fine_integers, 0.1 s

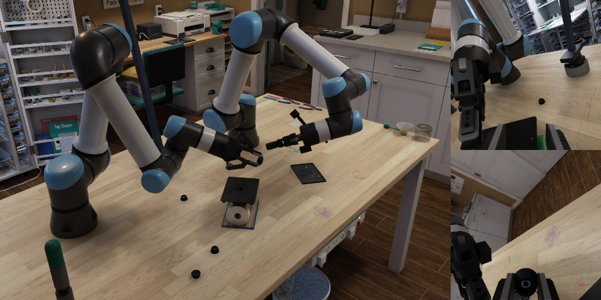R 450 34 208, 64 64 -43, 2 -57 -82, 23. L 445 140 215, -68 -68 -28, -56 72 -40, 40. Camera 1244 -912 855, -62 64 -45, 72 69 -2
45008,3432,20793,-20656,3653,-7599,2251,44535,14014,21471,3412,-19070,8385,3973

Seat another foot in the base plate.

44680,1696,20233,-22328,4009,-6744,55,40288,12888,20855,3721,-20817,7566,3973
